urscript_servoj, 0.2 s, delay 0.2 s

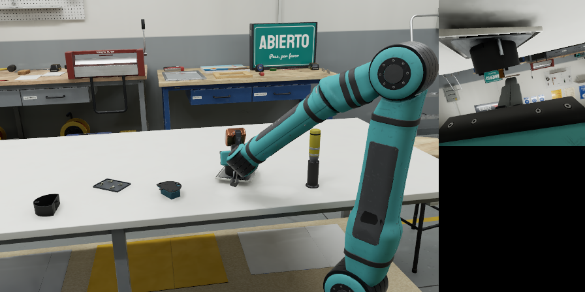R joints -39 -10 140 -112 43 132, 578 244 99, 96 -2 -27, 2 100 0, 0. Camera -814 509 607, 94 -15 -32, -16 -99 -2
servoj([-0.6880, -0.1781, 2.4394, -1.9611, 0.7567, 2.3104])
rq_move(255)

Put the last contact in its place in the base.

servoj([-0.6868, -0.1702, 2.4465, -1.9771, 0.7616, 2.3312])
